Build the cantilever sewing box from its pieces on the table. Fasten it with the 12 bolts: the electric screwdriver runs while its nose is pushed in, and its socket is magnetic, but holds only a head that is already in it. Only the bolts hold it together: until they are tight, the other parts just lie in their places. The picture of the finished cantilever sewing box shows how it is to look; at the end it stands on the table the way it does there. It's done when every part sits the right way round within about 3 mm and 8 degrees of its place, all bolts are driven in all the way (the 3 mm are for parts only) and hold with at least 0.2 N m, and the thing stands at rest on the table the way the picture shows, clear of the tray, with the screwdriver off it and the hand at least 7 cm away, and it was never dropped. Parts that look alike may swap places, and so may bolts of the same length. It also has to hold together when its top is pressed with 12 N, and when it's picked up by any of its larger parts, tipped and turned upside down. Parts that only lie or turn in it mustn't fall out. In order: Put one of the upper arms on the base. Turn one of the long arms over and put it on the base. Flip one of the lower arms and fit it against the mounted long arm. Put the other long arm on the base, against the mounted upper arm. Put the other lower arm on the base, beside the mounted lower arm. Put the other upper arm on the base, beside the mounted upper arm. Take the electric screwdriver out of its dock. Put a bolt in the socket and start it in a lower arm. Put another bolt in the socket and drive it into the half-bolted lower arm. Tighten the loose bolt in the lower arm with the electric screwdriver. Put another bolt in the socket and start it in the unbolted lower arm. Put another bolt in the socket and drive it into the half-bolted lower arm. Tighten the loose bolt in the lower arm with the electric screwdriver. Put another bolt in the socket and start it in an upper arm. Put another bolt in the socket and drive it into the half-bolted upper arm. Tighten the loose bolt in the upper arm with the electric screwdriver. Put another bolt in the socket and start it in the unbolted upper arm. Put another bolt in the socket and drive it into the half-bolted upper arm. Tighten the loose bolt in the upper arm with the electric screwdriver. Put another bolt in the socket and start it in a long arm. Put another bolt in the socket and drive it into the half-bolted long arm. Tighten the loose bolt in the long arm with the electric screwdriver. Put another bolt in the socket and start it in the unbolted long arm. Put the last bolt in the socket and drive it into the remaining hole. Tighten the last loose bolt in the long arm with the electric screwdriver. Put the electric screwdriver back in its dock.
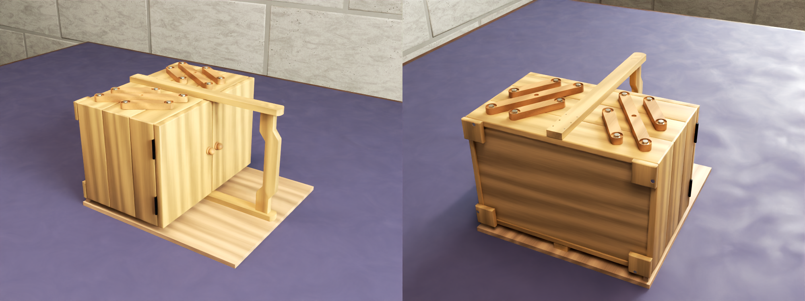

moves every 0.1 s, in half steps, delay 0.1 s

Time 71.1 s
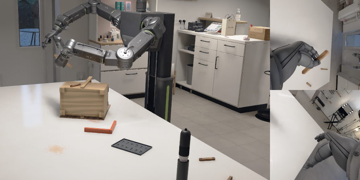C515 R360592834500600500422500438081t513489603i520589604m505589605r492534556l482533551e426523901 L393594749486513598555419519008t513471605i520451605m506451605r491464547l482465543e489582705

L502464473523466472500
L502462473523466472500
L501462475521466472500
L501464477519468476500
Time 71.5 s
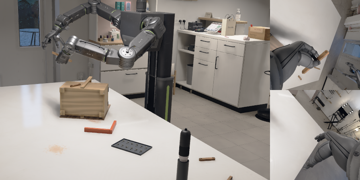C515 R360592834500600500422500438081t513489603i520589604m505589605r492534556l482533551e426523901 L392588744468505595538409517008t513471605i520451605m506451605r491464547l482465543e491581702

L502470482516472479500
L503478486513480485500
L502484490509486489500
hold
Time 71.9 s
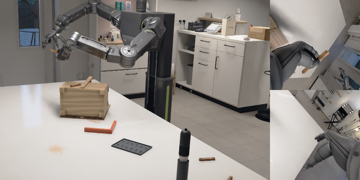C515 R360592834500600500422500438081t513489603i520589604m505589605r492534556l482533551e426523901 L392584741454501589525404514008t513471605i520451605m506451605r491464547l482465543e492579700

Lt501487496
hold
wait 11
Lt502487496
hold
